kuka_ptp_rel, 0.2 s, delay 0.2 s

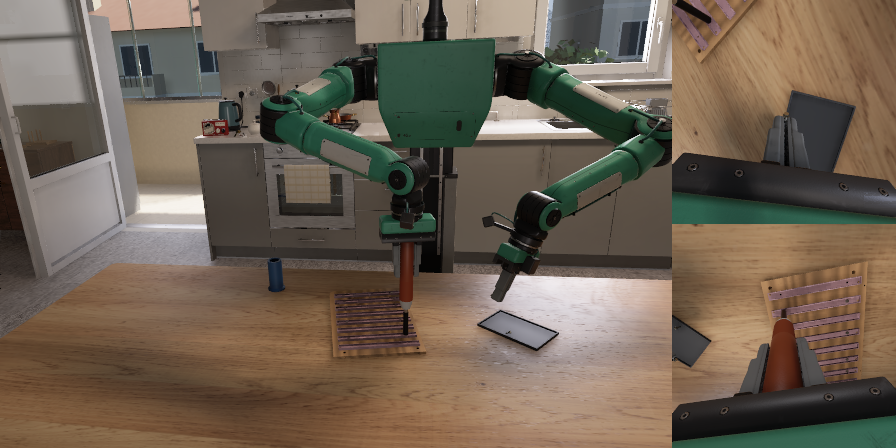R joints 80 20 -100 80 -97 76 50, 637 -61 169, 0 -1 -100, 21 -98 1, 29. L joints 62 42 -90 96 -107 52 -74, 573 143 86, 11 -36 -93, -76 57 -31, 2. Torso joints 741. Base. Camera 1617 -32 606, -93 -17 -32, -17 99 -4

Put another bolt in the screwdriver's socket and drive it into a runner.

R: PTP_REL {A1 -0.04, A2 -0.09, A3 -0.01, A4 -0.01, A5 -0.03, A6 -0.01, A7 0.08}
R: GRIP(0.0)
L: PTP_REL {A1 -6.16, A2 1.00, A3 3.58, A4 0.93, A5 4.28, A6 -9.50, A7 6.01}
L: GRIP(0.1)
